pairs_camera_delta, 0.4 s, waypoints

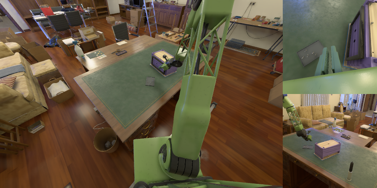R 188 -281 999, -51 2 86, 54 -77 34, 10. Base. Head -5 50. Camera 737, 0 -64 -77

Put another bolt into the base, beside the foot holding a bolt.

position x=-45 y=+118 z=+29 rotation rx=+0.6 ry=-0.1 rz=+28.7 | base forward=+0 left=+0 turn_left=+0.0
